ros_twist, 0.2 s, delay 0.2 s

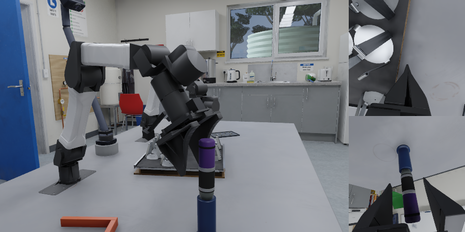R 520 -439 149, 52 -16 -84, 29 96 0, 68. L 339 139 29, 0 -5 -100, -16 99 -5, 0. Camera 672 -941 344, -34 93 -16, 94 34 -3

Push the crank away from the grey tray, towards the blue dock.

right_twist: {linear: {x: 0.000, y: 0.000, z: 0.000}, angular: {x: 0.00, y: 0.00, z: 0.00}}
right_gripper: {position: 0.068}
left_twist: {linear: {x: 0.014, y: -0.024, z: -0.001}, angular: {x: -0.09, y: -0.05, z: 0.03}}
left_gripper: {position: 0.000}
